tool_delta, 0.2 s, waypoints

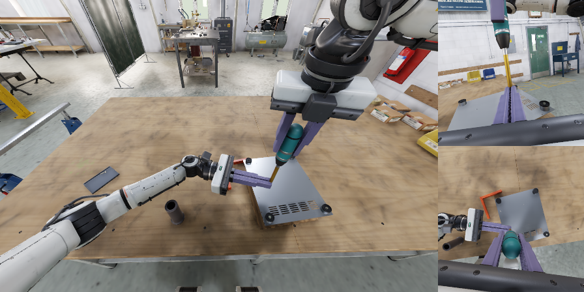R 160 248 242, 4 99 13, 96 0 -26, 33. L 152 407 242, 97 0 -25, -25 -1 -97, 3. Base. Head 0 45. Camera 552, 0 71 71, 100 0 0

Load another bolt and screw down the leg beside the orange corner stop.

R500500501500500500467 L501500500500500500523 B500500500
